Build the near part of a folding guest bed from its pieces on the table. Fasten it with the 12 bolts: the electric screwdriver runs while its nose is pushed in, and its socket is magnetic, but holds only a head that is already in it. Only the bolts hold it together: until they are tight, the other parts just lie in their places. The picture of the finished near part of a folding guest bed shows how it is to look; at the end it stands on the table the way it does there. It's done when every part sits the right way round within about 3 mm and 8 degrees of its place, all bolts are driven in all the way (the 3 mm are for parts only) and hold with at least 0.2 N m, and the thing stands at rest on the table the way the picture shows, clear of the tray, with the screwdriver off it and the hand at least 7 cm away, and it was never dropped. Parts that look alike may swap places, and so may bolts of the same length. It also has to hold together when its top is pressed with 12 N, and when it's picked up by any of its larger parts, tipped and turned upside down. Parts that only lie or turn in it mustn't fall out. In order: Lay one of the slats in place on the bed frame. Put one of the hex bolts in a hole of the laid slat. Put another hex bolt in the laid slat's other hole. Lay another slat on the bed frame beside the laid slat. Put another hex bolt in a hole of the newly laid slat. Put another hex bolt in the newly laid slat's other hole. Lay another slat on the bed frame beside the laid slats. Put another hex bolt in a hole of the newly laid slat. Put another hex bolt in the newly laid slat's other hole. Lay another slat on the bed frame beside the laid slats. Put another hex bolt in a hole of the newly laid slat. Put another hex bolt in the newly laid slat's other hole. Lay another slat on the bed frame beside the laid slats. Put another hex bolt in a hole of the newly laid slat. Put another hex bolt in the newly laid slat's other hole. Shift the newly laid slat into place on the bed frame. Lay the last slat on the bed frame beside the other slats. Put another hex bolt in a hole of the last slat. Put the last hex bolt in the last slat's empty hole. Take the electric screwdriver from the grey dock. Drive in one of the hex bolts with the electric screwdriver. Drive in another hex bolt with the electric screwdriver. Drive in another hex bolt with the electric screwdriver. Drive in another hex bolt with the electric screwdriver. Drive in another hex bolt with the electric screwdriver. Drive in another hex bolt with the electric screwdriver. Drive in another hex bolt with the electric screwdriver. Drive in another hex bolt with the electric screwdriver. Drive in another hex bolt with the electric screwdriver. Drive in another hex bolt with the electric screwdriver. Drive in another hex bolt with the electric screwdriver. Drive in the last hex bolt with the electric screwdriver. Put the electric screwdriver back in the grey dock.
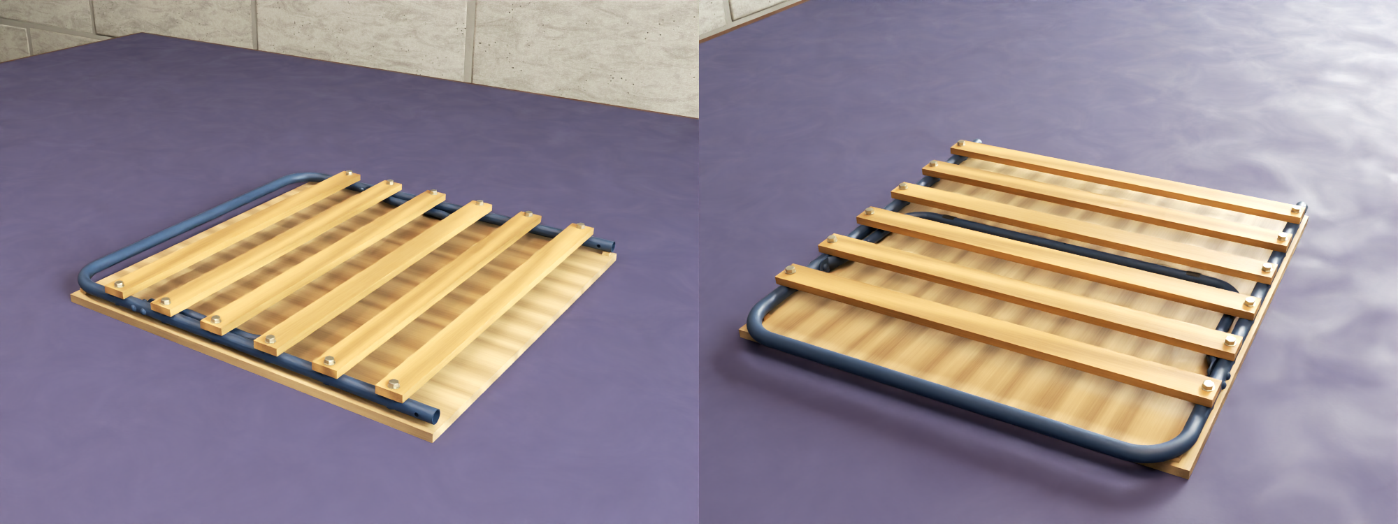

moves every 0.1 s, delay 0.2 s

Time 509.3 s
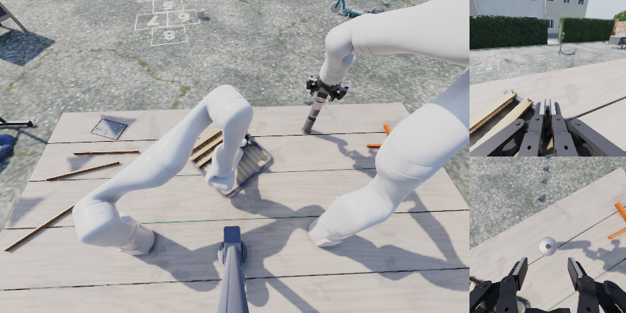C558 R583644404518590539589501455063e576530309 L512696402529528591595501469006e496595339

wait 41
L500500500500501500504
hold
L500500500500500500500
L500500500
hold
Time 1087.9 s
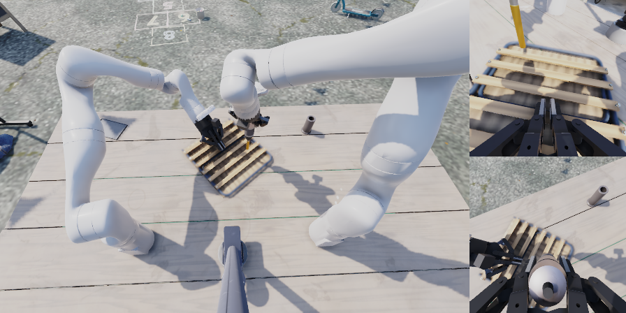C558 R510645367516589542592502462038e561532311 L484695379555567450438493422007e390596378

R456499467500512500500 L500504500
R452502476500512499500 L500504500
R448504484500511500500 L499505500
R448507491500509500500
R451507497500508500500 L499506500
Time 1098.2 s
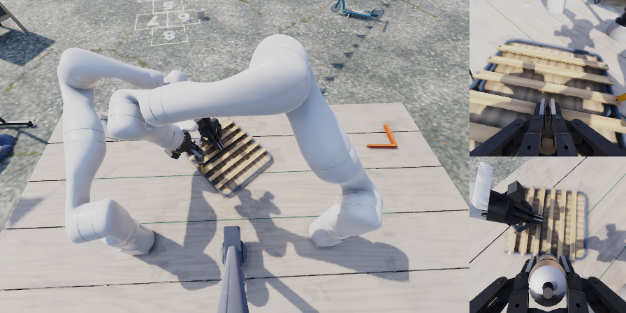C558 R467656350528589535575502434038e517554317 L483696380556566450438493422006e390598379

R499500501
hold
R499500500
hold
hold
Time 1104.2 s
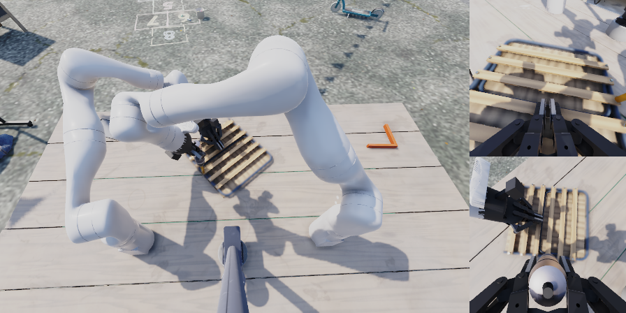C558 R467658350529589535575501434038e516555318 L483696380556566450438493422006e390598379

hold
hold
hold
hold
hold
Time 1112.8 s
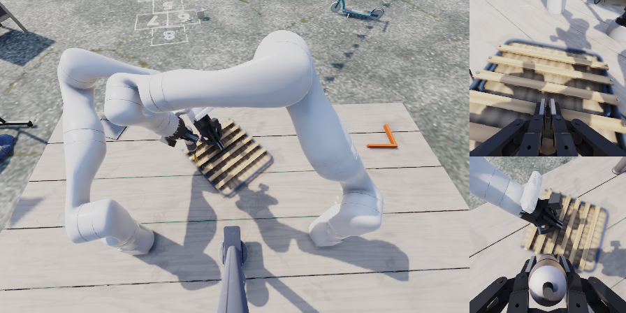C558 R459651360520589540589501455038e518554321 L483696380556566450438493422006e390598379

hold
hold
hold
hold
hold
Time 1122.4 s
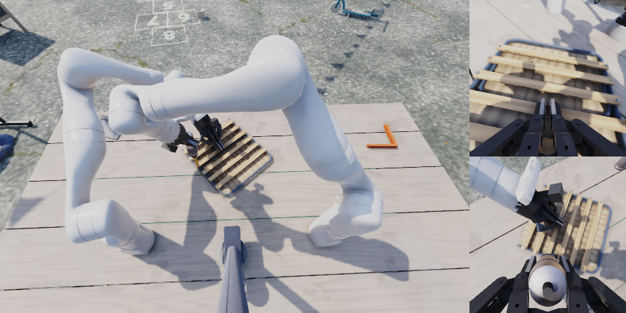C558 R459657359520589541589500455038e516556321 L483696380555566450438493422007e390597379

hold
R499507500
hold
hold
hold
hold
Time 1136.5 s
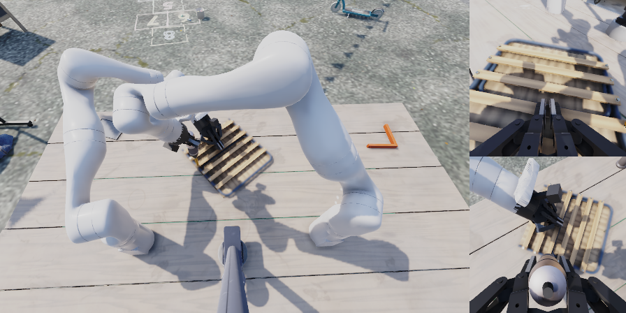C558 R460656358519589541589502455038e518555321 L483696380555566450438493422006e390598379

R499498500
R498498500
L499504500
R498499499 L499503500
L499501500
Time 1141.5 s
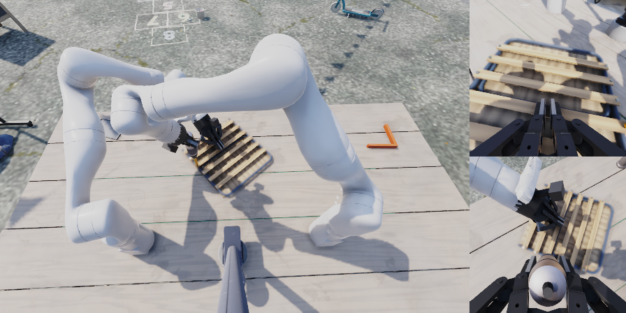C558 R459657359519589541590501455038e517556321 L483696380555567450438493422007e390597378

hold
R500505500
L499502500
L499504500
L499505500
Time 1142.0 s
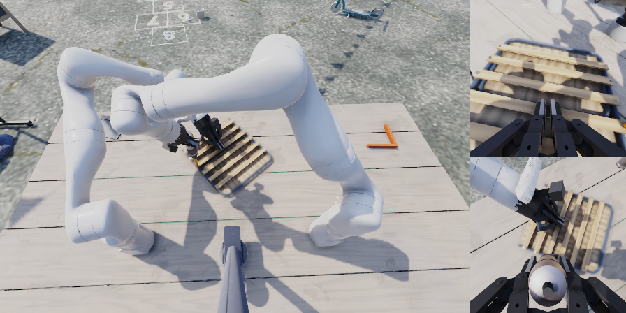C558 R459657359519589541590501455038e517556321 L483696380555567450438493422007e390597378

L499506500
hold
hold
hold
R500505500
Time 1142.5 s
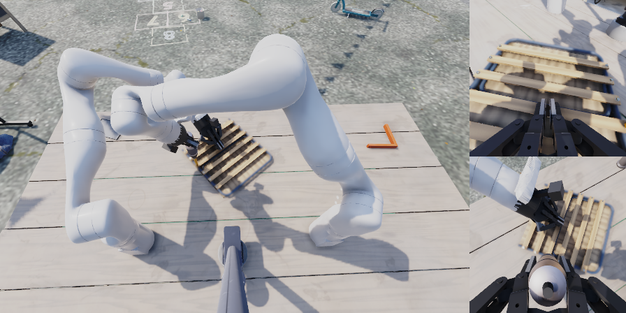C558 R459658359519589541590501455038e517556321 L483696380555567450438493422007e390597379

hold
hold
hold
hold
hold
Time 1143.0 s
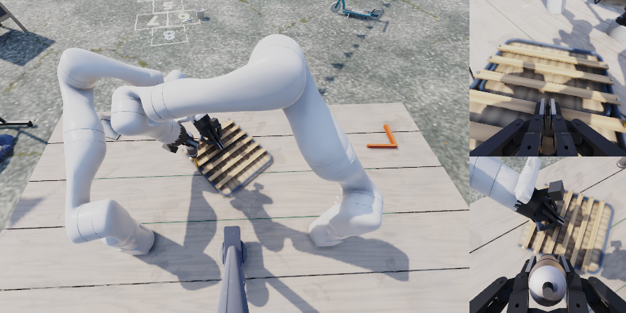C558 R459658359519589541590501455038e516556321 L483696380555566450438493422007e390598379

hold
hold
hold
hold
hold
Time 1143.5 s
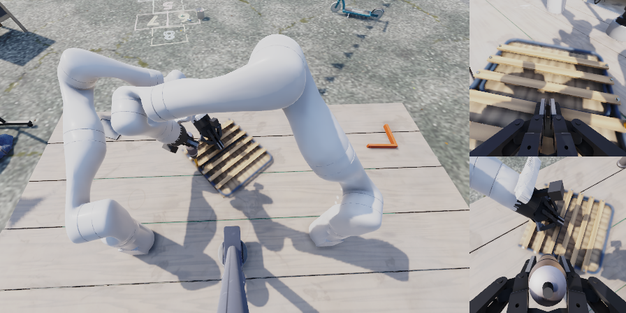C558 R459658359519589541590501455038e516556321 L483696380555566450438493422007e390598379

hold
R501505500
hold
hold
hold
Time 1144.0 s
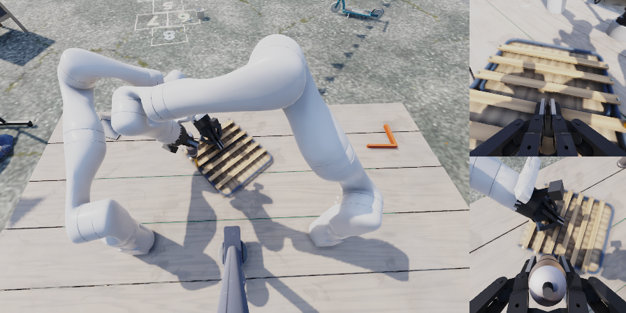C558 R459658359519589541590501455038e517556321 L483696380556566450438493422007e389598379

hold
hold
hold
hold
hold
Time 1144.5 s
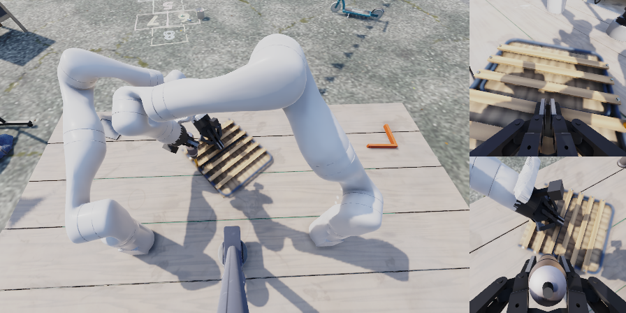C558 R459658359519589541589501455038e517556321 L483696380556566450438493422007e390598379

R500505500
hold
hold
R501504499
hold
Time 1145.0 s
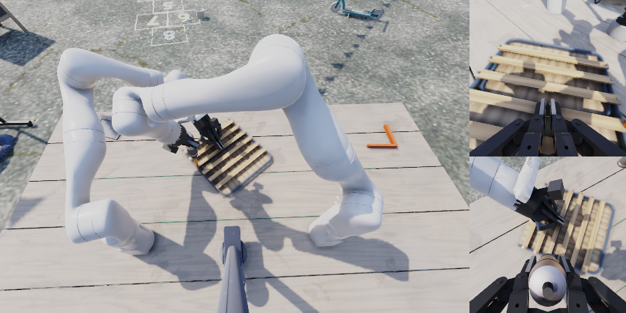C558 R459658359519589541590501456038e517556321 L483696380556566450438493422007e389598379

hold
hold
hold
hold
hold
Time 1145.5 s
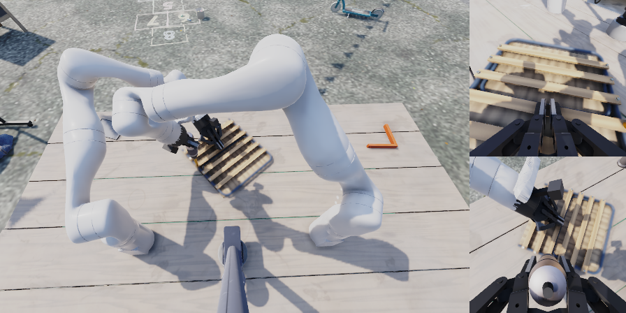C558 R459658359519589541589501455038e517556321 L483696380556567450438493422007e390597379

hold
hold
hold
hold
hold
hold
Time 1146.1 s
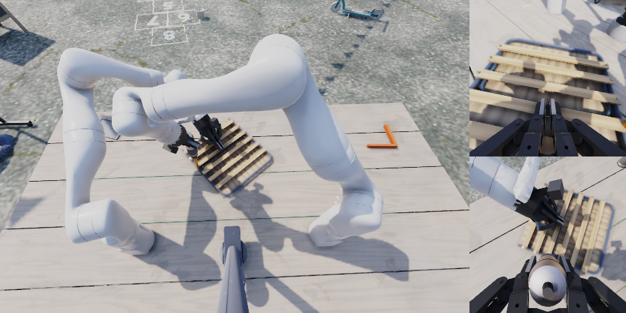C558 R459658359519589541589501455038e517556321 L483696380556567450438493422007e390597379

hold
hold
hold
hold
hold
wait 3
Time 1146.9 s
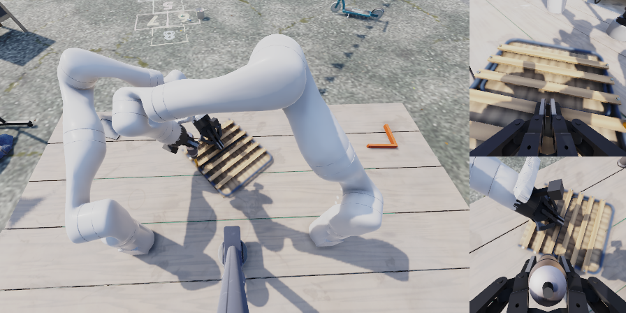C558 R459658359519589541589501455038e517556321 L483696380556567450438493422007e390597379

hold
hold
hold
hold
hold
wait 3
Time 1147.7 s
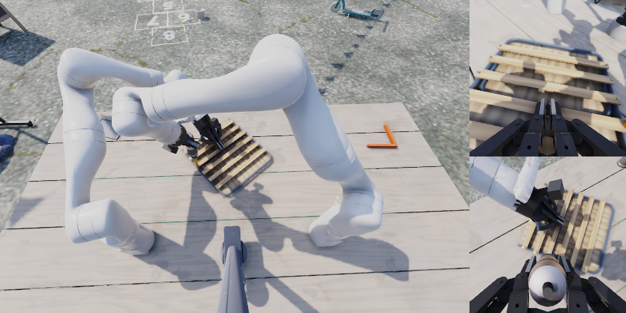C558 R459658358519589541589501455038e517556321 L483696380556567450438493422007e390597379

hold
hold
hold
hold
hold
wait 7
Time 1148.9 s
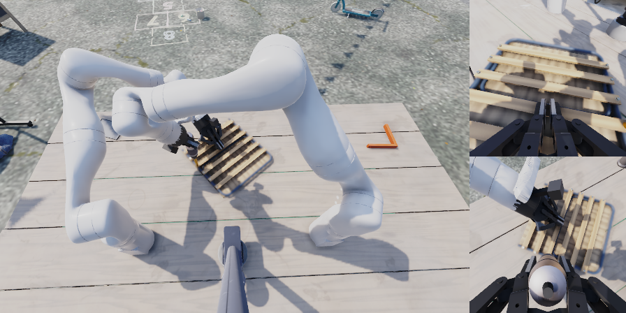C558 R459658358519589541589501455038e517556321 L483696380556567450438493422007e390597379

hold
hold
hold
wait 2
R500503500
R500500500
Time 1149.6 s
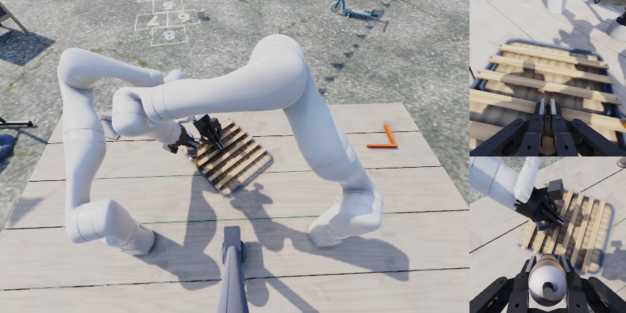C558 R459658358519589541589501455038e516556321 L483696380556567450438493422007e390597379

R500497500
R500495500
R501491500 L499505498
R503485500 L500502497
R511478499500498500500 L499499498
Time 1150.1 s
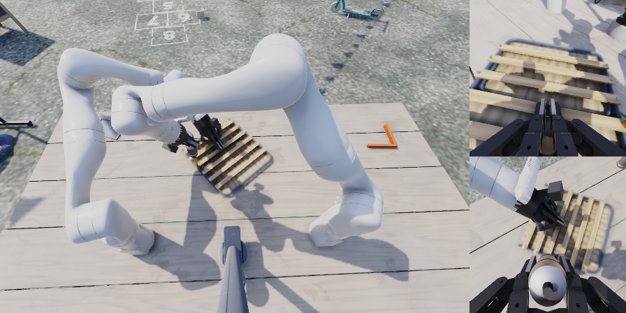C558 R459657358519589541590501456038e517555321 L483696380556567450438493422007e390597379

R524479499500496500500 L497497501
R538480500500494500500 L494495507
R547482503500493500500 L488495515
R551486507499491500500 L485498518
R551490513499490500500 L485502517
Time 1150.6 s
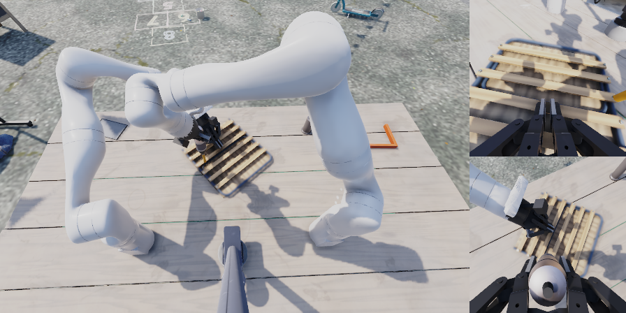C558 R474647359515589542593502463038e533544319 L480694383555567450438493422007e389597378

R549492520500490500500 L490503512
R547494526500489499500 L495504506
R543496533500489499500 L499504502
R537498540500489500500 L500504500
R530500545500489500500 L500503501
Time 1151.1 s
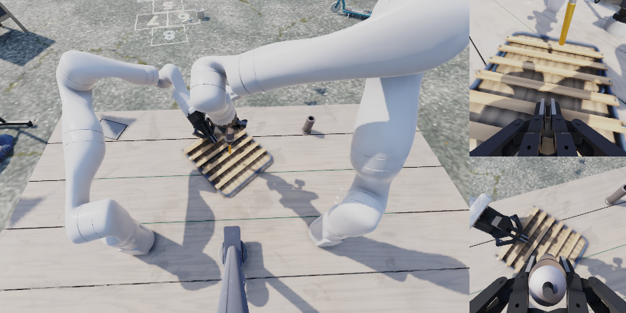C558 R499645370507589544598501482038e558534315 L475696388555567450438492422007e388600379

R524502549500489500500 L499505501
R518503551500490500500 L499506502
R511505549500492500500
R506506543500493500500
R503507534501495500500e497507519
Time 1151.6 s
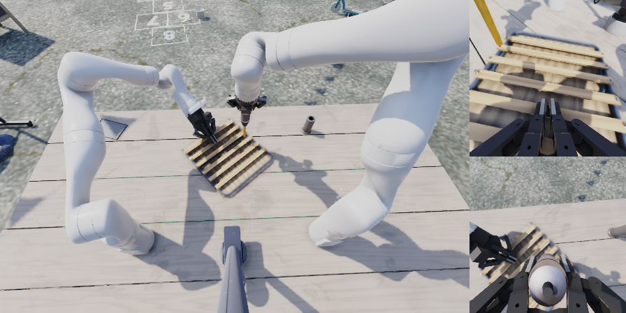C558 R511646395499590544600501500038e565534322 L476696388555566450438493422006e388601379

R501507524501497500500
R498507512501498501500
R498506504
R500503500500500500500
R499500499
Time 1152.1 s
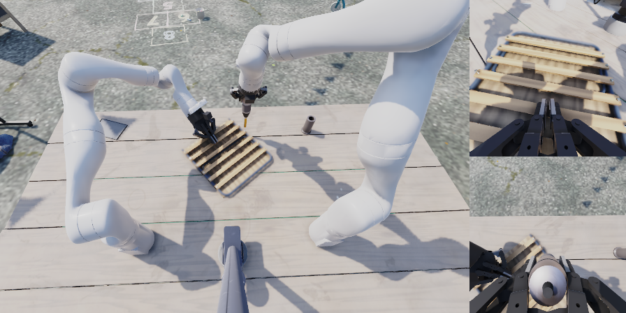C558 R511651406496589545600501506038e564537329 L476696388555566450438493422006e387601379

hold
hold
hold
hold
hold
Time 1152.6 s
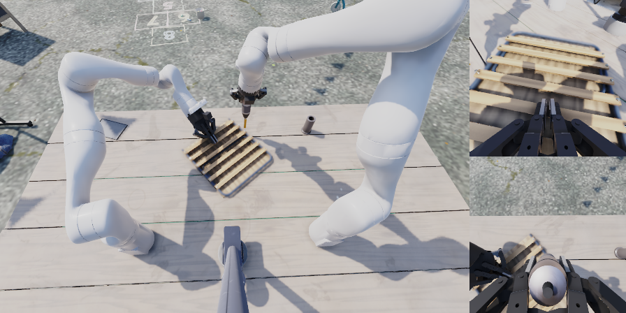C558 R511651406496590544600501506038e564537329 L476696388555566450438493422006e387601379

hold
hold
hold
hold
hold
hold
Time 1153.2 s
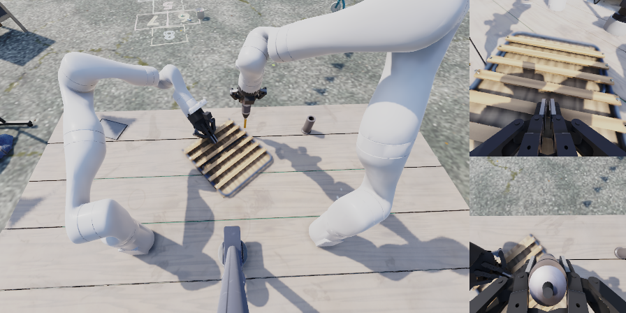C558 R511651406496590544600501506038e564537329 L476696388555566450438493422006e387601379

hold
hold
hold
hold
hold
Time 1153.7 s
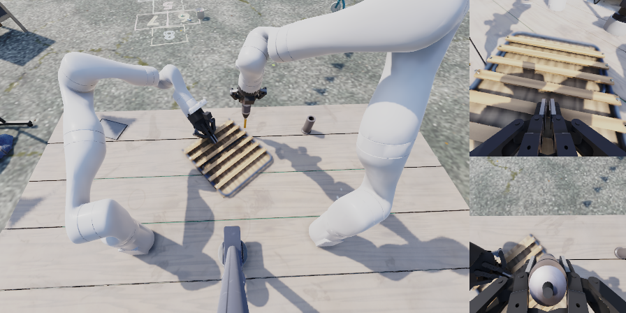C558 R511651406496590544600501506038e564537329 L476696388555566450438493422006e387601379

hold
hold
hold
hold
hold
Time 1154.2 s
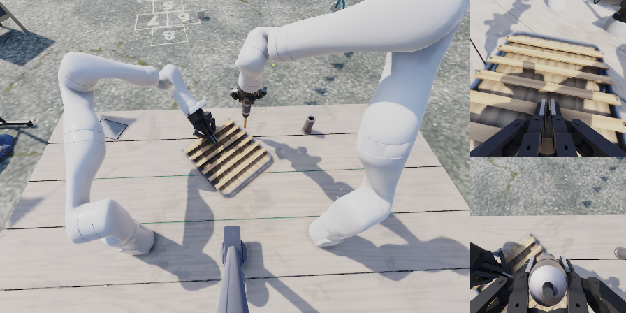C558 R511651406496590544600501506038e564537329 L476696388555566450438493422006e387601379

hold
hold
hold
hold
hold
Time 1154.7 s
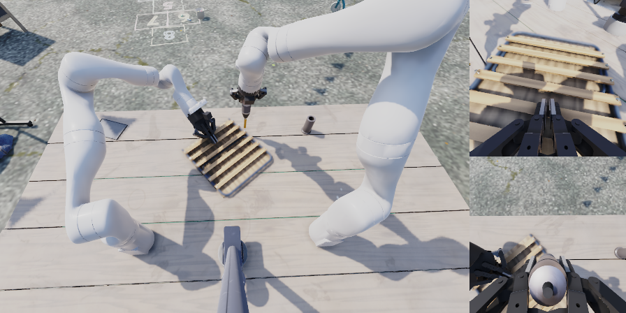C558 R511651406496590544600501506038e564537329 L476696388555566450438493422006e387601379

hold
hold
hold
hold
hold
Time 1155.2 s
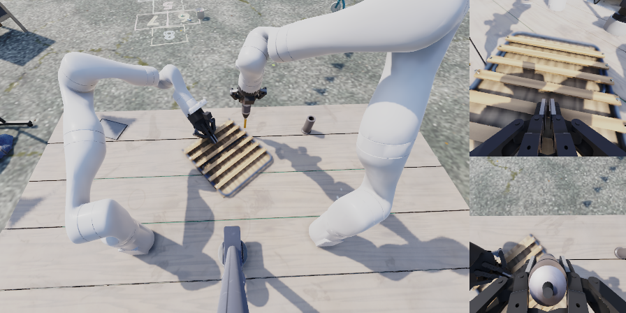C558 R511651406496590544600501506038e564537329 L476696388555566450438493422006e387601379

hold
hold
hold
hold
hold
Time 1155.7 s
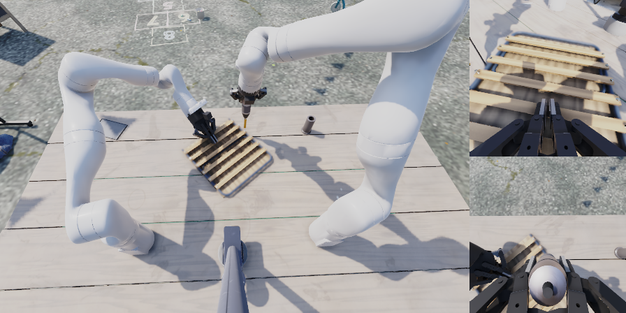C558 R511651406496590544600501506038e564537329 L476696388555566450438493422006e387601379

hold
hold
hold
hold
hold
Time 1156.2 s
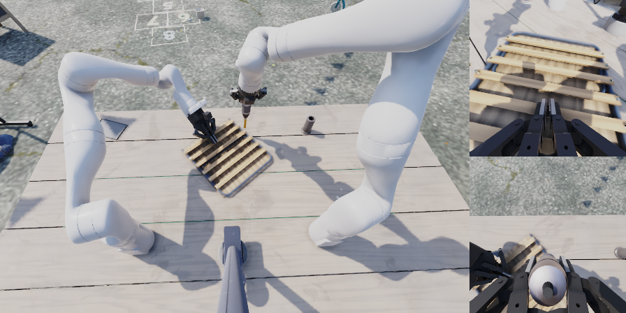C558 R511651406496590544600501506038e564537329 L476696388555566450438493422006e387601379

hold
hold
hold
hold
hold
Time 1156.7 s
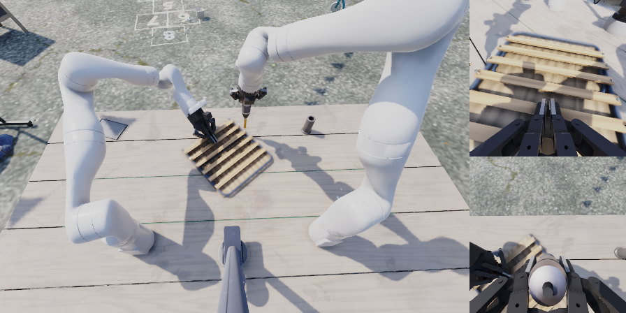C558 R511651406496590544600501506038e564537329 L476696388555566450438493422006e387601379

hold
hold
hold
R500500499
R501503497
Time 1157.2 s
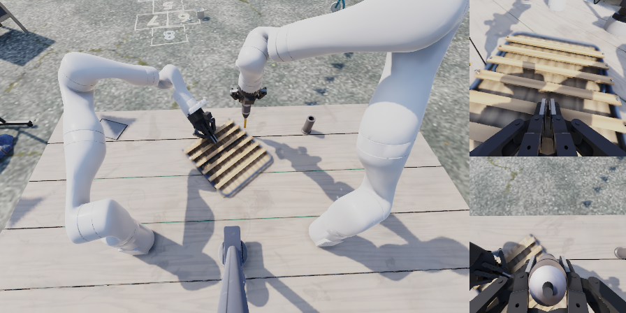C558 R511651406496590544600501506038e564537329 L476696388555566450438493422006e387601379

R502506496
R501507497
R500506499
R500505500
R500503501
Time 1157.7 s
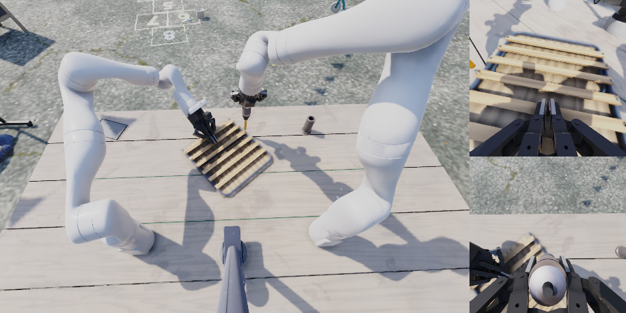C558 R511654404496589544600501506038e563537329 L476696388555566450438493422006e387601379

R500502501
hold
R500500500
R500500499
R501501499
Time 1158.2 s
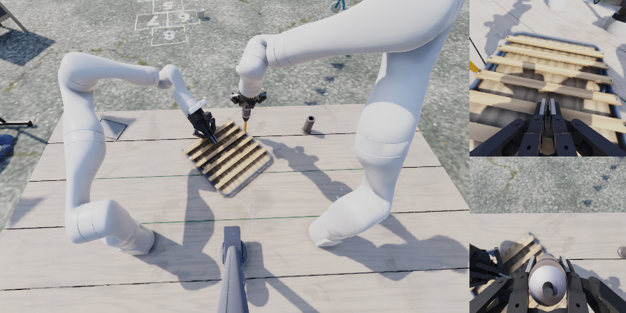C558 R512656405496590544600501506038e563538330 L476696388555566450438493422006e387601379

R502501499
R502501500
R501502500
R500503500
R499503500
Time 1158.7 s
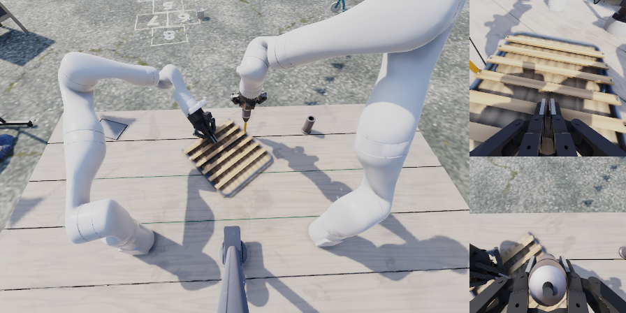C558 R512656405496589545600502506038e563538330 L476696388555566450438493422006e387601379

hold
hold
R500499500
R500497500
R500497500
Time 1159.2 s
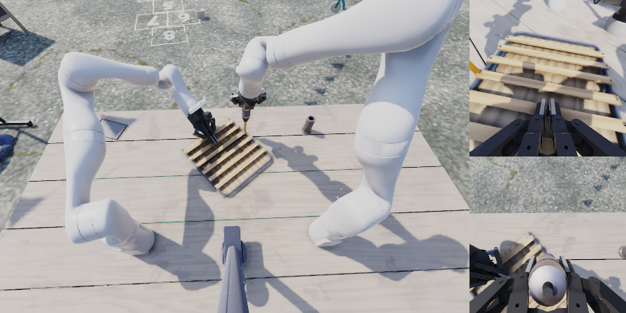C558 R511656405496590544600501506038e562538330 L476696388555566450438493422006e388601379

hold
R499497500
hold
R498497499
R499498498
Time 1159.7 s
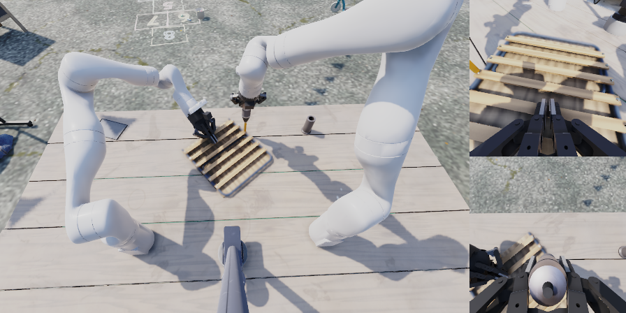C558 R511656405496590544600501506038e562538330 L476696388555566450438493422006e387601379

R501499499
R502500500
R501500502
R500500502
R498500501
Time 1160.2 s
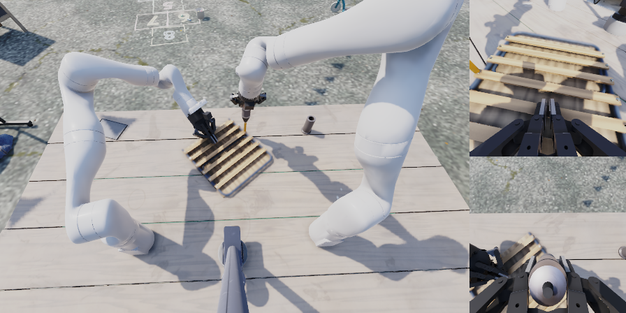C558 R511656405496589545600501506038e563538330 L476696388555566450438493422006e387601379

R498500500
R498500498
R500501497
R502501497
R503501500
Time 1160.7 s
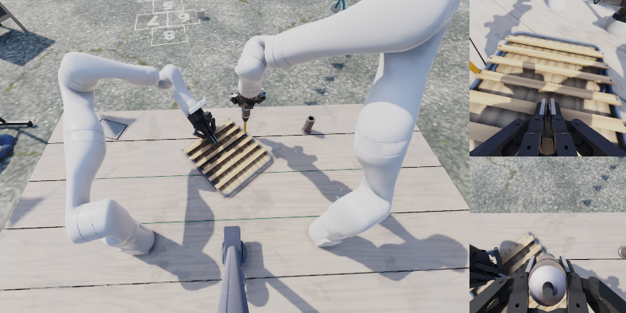C558 R511656405497589545600500506038e562538330 L476696388555566450438493422006e388601379

R502501502
R500501503
R498500502
R497500500
R499500499
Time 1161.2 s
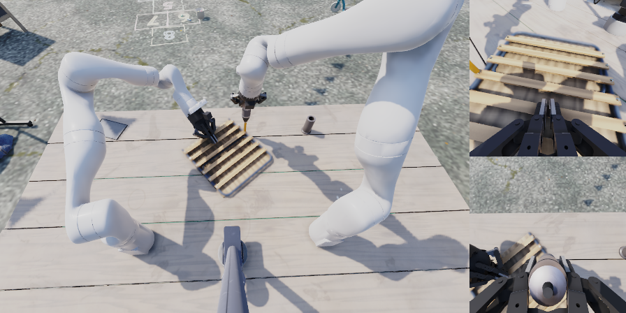C558 R511656405496590544600501506038e563538331 L476696388555566450438493422006e388601379

R500500499
hold
R501500500
hold
hold
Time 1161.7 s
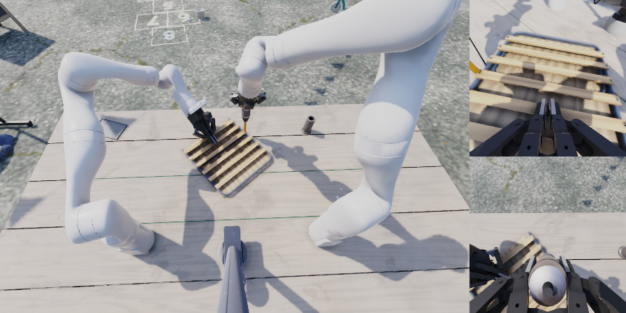C558 R511656405497589544600501506038e562538331 L476696388555566450438493422006e388601379

hold
hold
hold
hold
hold
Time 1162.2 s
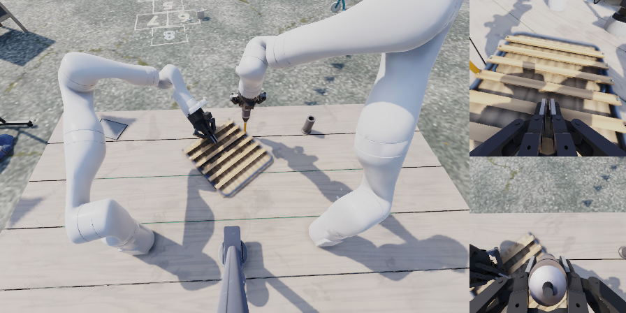C558 R511656405496589545600501506038e562538330 L476696388555566450438493422006e387601379

hold
hold
hold
hold
hold
